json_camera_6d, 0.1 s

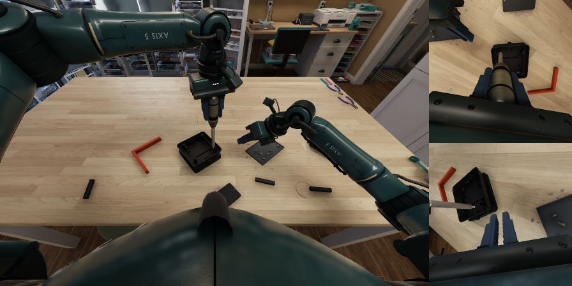R 101 -9 548, -57 31 76, 78 -8 61, 10. L -5 -87 457, 0 67 74, -94 25 -23, 33. Base. Head 0 48. Camera 1272, 0 -67 -74
{"right": {"position": [0.101, -0.009, 0.548], "rotation": [-0.256, -0.946, 0.198, 0.784, -0.083, 0.615], "gripper": 0.010}, "left": {"position": [-0.005, -0.087, 0.457], "rotation": [0.342, 0.700, -0.627, -0.940, 0.254, -0.229], "gripper": 0.033}, "base": [0.000, 0.000, 0.000], "head": [0.002, 0.839]}

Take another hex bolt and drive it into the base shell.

{"right": {"position": [0.148, -0.024, 0.565], "rotation": [-0.156, -0.882, 0.444, 0.914, 0.041, 0.403], "gripper": 0.010}, "left": {"position": [-0.005, -0.088, 0.455], "rotation": [0.342, 0.699, -0.628, -0.940, 0.255, -0.228], "gripper": 0.000}, "base": [0.000, 0.000, 0.000], "head": [0.003, 0.839]}
